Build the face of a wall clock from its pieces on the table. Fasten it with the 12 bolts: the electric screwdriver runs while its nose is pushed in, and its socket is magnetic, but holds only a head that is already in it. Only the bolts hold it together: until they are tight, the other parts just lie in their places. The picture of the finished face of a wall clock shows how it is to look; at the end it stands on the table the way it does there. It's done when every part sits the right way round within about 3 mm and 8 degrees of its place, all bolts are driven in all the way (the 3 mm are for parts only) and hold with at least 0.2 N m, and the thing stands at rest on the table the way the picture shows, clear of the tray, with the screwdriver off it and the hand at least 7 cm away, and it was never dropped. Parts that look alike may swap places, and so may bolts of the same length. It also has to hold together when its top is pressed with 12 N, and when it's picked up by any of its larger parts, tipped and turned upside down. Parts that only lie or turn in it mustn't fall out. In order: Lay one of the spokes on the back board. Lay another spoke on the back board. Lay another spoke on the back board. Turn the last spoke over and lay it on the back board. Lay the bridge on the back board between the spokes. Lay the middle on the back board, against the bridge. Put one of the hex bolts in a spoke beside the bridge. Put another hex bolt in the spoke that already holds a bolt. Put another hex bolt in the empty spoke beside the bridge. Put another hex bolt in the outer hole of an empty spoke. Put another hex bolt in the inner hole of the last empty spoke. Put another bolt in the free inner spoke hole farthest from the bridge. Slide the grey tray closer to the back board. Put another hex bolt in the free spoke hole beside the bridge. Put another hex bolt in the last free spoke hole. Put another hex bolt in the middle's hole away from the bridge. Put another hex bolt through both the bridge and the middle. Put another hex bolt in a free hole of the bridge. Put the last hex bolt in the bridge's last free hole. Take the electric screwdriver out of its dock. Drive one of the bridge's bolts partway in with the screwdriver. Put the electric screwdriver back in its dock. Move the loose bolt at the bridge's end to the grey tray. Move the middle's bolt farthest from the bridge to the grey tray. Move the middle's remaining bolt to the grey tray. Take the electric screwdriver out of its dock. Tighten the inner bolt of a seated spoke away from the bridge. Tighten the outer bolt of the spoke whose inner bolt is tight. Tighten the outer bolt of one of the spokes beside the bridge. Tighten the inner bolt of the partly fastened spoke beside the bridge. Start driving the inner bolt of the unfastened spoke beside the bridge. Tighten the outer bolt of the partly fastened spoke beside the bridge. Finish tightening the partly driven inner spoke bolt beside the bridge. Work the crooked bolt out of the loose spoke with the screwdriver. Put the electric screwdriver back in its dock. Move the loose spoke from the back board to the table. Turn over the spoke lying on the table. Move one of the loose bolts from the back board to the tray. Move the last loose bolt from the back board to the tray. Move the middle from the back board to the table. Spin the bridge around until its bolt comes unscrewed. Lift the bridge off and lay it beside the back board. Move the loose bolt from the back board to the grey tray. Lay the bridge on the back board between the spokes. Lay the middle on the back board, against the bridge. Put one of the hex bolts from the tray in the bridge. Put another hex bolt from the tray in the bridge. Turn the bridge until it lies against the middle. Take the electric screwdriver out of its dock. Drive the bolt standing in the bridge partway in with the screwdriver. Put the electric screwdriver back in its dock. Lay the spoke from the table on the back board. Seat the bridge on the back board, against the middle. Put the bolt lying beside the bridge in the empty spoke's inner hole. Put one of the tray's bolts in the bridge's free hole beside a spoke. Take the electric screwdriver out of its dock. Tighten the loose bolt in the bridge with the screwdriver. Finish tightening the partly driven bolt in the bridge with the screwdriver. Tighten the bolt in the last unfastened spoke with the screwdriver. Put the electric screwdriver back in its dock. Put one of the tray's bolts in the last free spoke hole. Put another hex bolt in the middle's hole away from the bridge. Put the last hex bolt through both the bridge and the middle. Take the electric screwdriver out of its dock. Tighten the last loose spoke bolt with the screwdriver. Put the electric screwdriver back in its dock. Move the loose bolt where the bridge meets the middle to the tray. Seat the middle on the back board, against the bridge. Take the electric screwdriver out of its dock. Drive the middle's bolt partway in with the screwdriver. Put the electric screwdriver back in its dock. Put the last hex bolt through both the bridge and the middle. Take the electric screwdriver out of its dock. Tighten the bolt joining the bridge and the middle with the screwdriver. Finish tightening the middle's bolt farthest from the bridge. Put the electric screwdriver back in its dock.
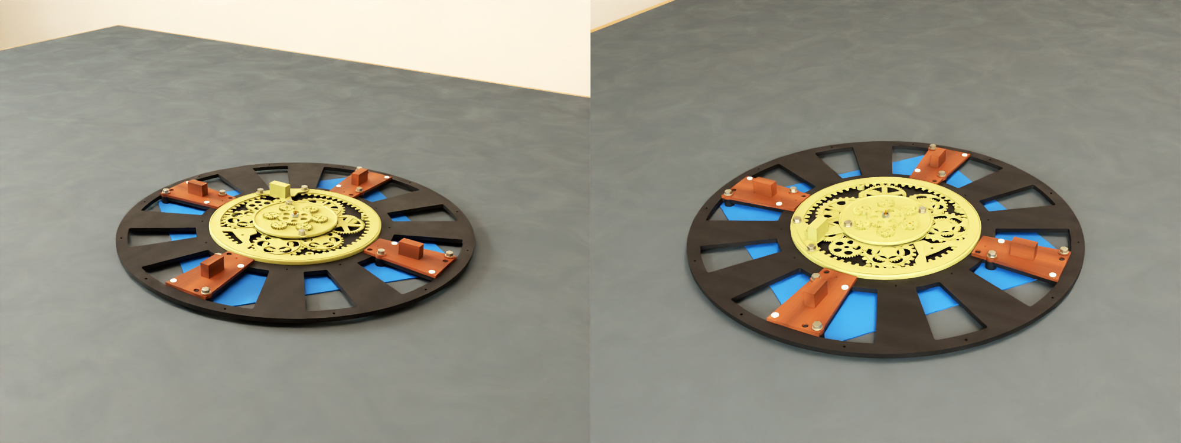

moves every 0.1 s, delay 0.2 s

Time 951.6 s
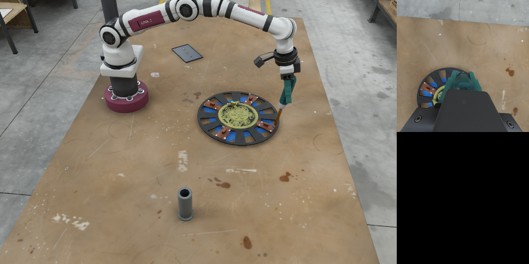C543 R578662465526597499489502401028

hold
hold
hold
hold
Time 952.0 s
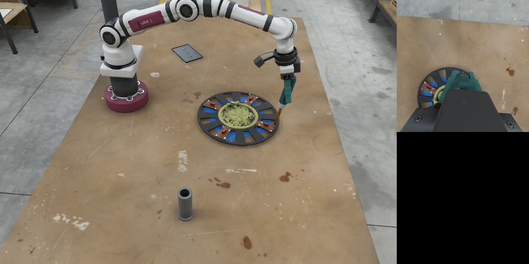C543 R578662465525597499489502401028

hold
hold
hold
hold
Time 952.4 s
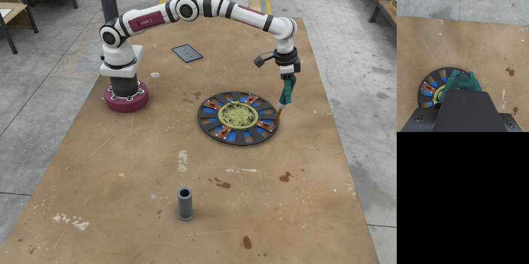C543 R578662465525597499489502401028

R500500500499500499500
R499500501
R498499501499500497500
R496499501498500496500
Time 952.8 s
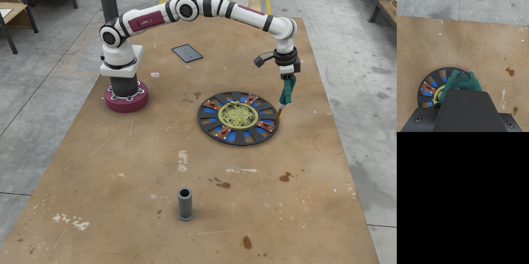C543 R578662465526597499489502401028

R496499502498500496500
R496500502498500496500
R496500501499500496500
R496500501499500497500
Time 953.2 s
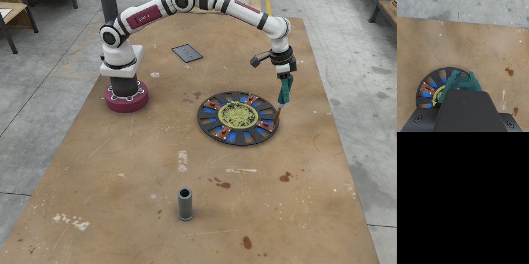C543 R577662466530595497489500401028

hold
hold
hold
R500502500
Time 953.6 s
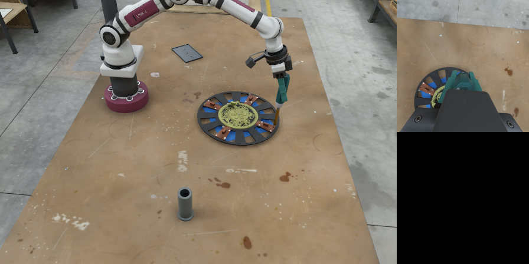C543 R575662466534594495489499401028

R500503500
R500504500
hold
R500503500
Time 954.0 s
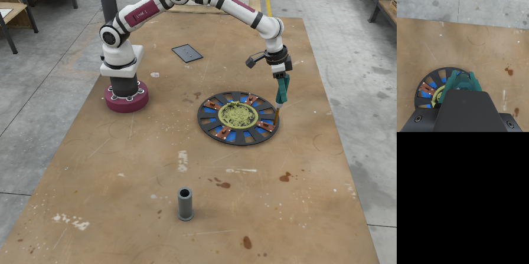C543 R575662467533594495489499401028

hold
R500503500
hold
hold
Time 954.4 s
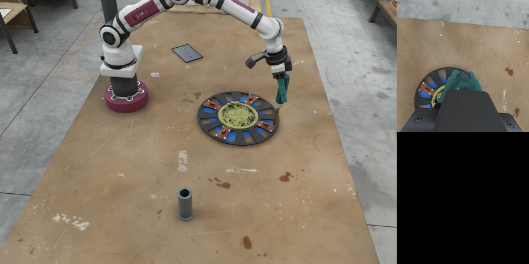C543 R575662467533594495489499401028

R500503500
R500504500
hold
hold
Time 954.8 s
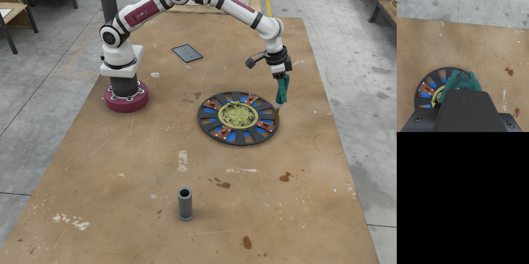C543 R575662467533594495489499401028

hold
hold
hold
hold
